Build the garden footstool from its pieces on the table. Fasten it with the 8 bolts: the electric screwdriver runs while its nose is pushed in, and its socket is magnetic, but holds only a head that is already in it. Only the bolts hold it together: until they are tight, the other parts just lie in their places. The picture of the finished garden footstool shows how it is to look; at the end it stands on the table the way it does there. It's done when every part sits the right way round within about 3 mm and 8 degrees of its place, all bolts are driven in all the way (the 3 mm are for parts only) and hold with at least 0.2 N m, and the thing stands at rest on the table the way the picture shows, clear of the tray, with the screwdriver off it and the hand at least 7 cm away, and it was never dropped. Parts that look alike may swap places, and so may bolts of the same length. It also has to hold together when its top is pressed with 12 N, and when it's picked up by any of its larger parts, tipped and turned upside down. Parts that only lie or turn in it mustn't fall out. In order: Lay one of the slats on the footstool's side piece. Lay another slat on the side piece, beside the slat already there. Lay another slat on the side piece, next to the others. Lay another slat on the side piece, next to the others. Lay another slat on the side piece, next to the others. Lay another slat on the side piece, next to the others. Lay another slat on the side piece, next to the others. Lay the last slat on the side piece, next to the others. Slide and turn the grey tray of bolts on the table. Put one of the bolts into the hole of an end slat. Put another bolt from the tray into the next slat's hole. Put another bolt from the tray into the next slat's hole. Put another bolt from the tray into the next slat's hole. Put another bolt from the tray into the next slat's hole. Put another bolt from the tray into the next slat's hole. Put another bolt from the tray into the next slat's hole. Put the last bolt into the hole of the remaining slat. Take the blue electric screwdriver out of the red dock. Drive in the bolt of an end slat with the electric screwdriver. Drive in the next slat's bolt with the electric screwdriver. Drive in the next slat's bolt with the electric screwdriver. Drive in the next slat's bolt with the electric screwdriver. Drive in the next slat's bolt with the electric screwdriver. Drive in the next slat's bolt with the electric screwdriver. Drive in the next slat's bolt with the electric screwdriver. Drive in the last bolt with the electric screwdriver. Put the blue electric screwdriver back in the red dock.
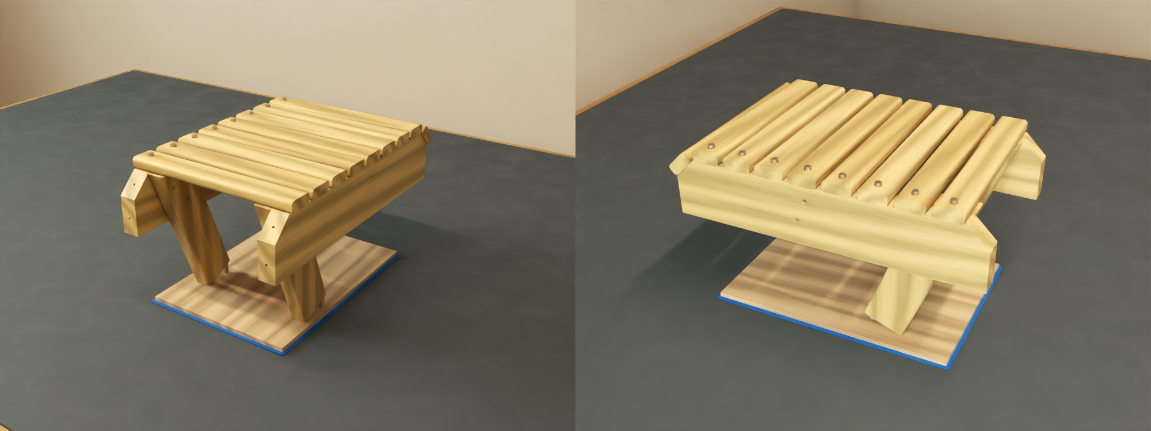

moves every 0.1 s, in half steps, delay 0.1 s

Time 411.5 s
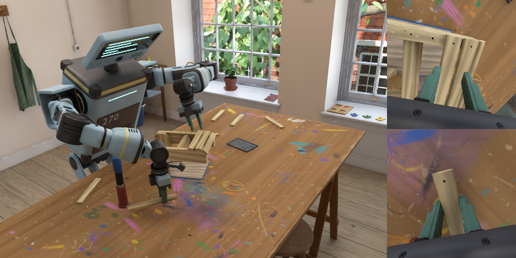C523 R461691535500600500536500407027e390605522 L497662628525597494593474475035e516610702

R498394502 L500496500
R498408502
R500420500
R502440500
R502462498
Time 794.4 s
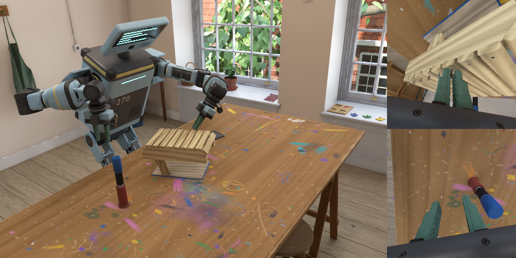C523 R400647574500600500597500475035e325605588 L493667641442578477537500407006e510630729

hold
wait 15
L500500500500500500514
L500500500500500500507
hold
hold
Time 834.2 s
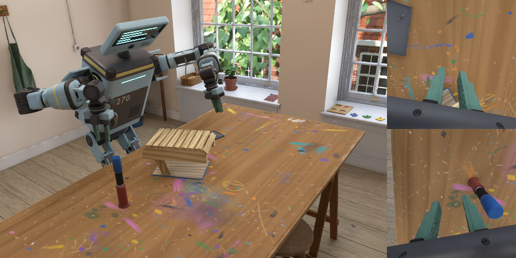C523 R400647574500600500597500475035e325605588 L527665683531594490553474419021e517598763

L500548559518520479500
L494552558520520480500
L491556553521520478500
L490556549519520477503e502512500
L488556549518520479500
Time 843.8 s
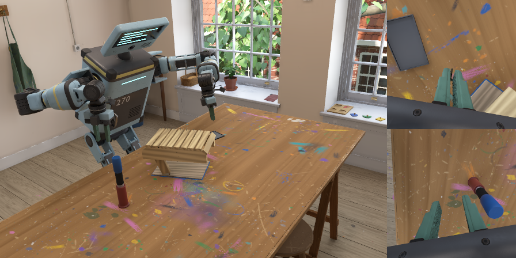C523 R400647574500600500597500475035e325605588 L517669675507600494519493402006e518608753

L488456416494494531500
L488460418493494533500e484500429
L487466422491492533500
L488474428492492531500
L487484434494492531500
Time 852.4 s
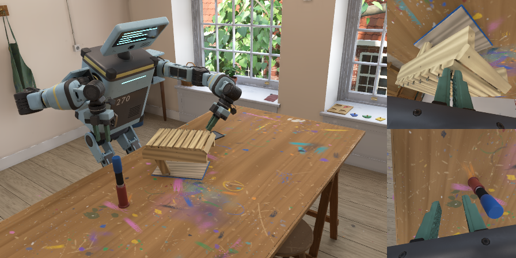C523 R400647574500600500597500475035e325605588 L510668637442578477537500407006e504623717

hold
hold
hold
hold
hold
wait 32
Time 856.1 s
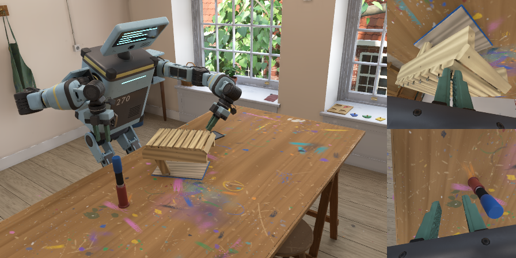C523 R400647574500600500597500475035e325605588 L510668637442578477537500407006e504623717

hold
hold
hold
hold
hold
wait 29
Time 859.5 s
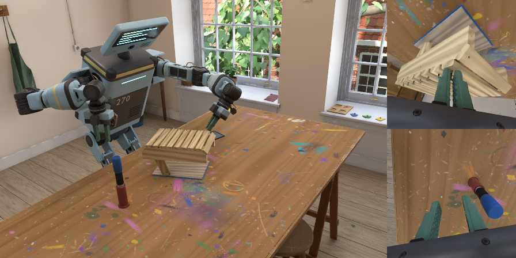C523 R400647574500600500597500475035e325605588 L510668637442578477537500407006e504623717

hold
hold
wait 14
L500500500500500500515
L500500500500500500507
hold
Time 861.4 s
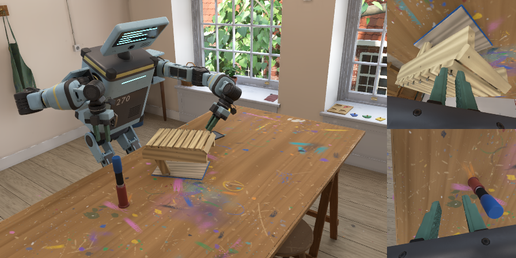C523 R400647574500600500597500475035e325605588 L510668637442578477537500407013e504623717

hold
hold
L502498500
L504492503
L505484503
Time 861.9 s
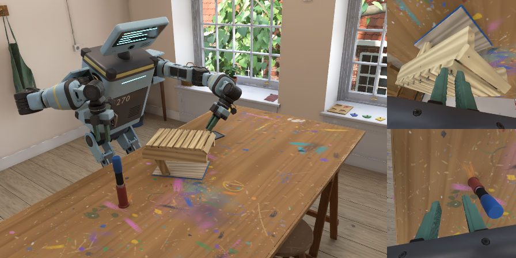C523 R400647574500600500597500475035e325605588 L510667637442578477537500407013e504623717

L507478504
L508472502
L506470501
L504474503
L502482502
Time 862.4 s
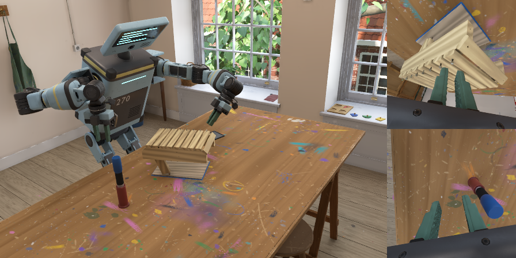C523 R400647574500600500597500475035e325605588 L512660638442578477537500407013e504619717

L502490500
hold
hold
hold
hold
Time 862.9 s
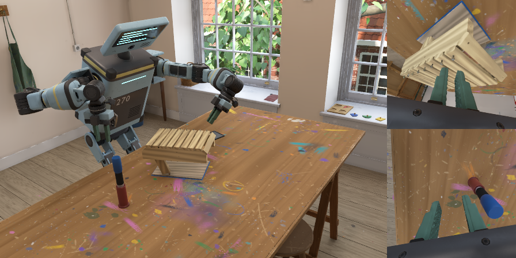C523 R400647574500600500597500475035e325605588 L512659638442578477537500407013e504619717

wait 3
B501497500
B501493500
B502489500
B502485500
B503482500
B503478500
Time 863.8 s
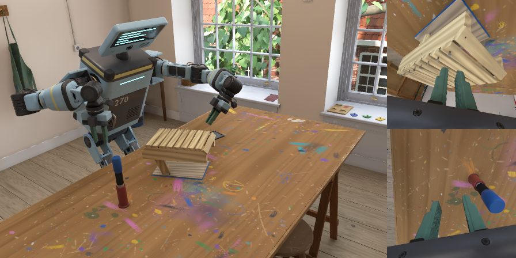C523 R397647568500600500597500475035e322605582 L509659632442578477537500407013e501619711

B504476500
B504473500
L500500500 B505470500
B505468500
B505467499
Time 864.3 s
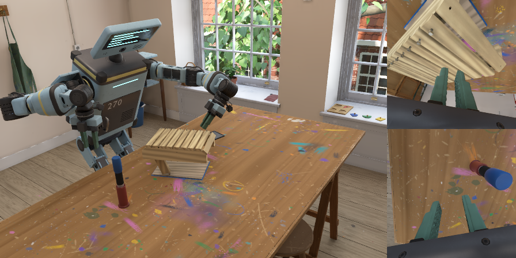C523 R390647556500600500597500475035e314605568 L502659620442578477537500407013e493619697

B506465499
B506463500
B506462500
B506463500
B506463500
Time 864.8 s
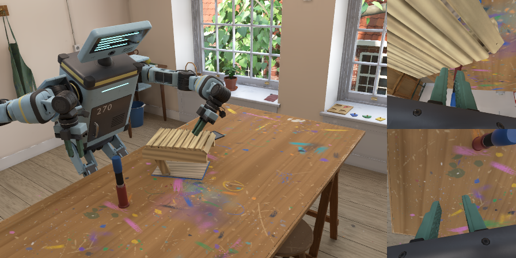C523 R379647538500600500597500475035e304605551 L491659602442578477537500407013e483619679

B506463500
B506464500
B506464500
B505466500
B505468500
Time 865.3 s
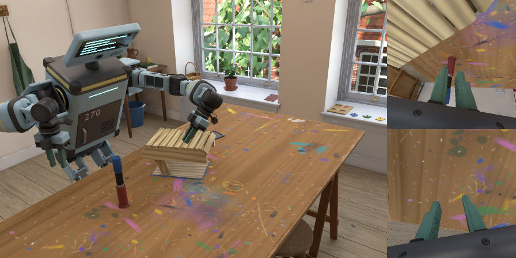C523 R368647518500600500597500475035e294605533 L480659582442578477537500407013e473619662

B505470499
B504473499
B504475500
B503478500
B503482500
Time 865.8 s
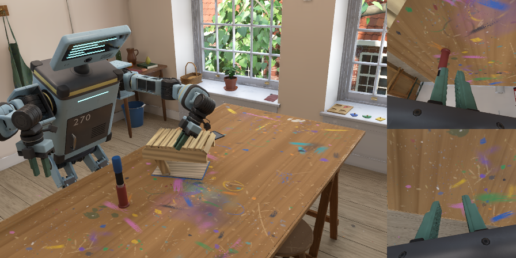C523 R361647505500600500597500475035e286605520 L473659569442578477537500407013e466619649

B502486500
B502489500
B501493500
hold
hold
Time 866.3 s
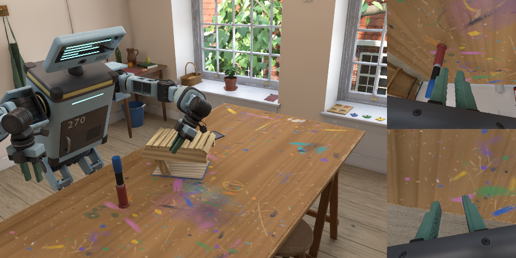C523 R358647501500600500597500475035e283605516 L470659565442578477537500407013e463619644

hold
hold
hold
hold
hold
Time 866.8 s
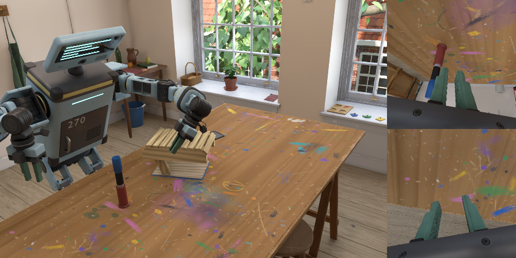C523 R358647501500600500597500475035e283605516 L470659565442578477537500407013e463619644

hold
hold
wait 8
L496498499
L486494497501502496500
L473490494502504490505
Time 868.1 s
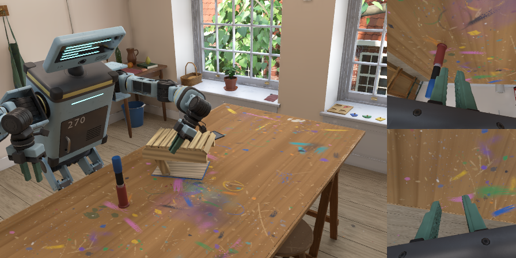C523 R358647501500600500597500475035e283605516 L468658564443579478536499407013e464618645

L453482492503504486500
L437476489506506483503
L427470487506508479500
L418466483507510477507
L417464485506508479500e484454480
